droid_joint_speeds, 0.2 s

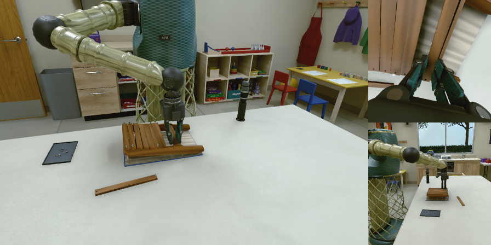R joints 83 25 76 99 82 73 64, 701 31 72, 0 3 -100, -20 98 3, 20. Torso joints 718. Base. Camera 1463 4 517, -89 8 -45, 8 100 2

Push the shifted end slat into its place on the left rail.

[0.00, 0.00, 0.00, 0.00, 0.00, 0.00, 0.00, 1.00, 0.000, 0.000, 0.000, 0.00]
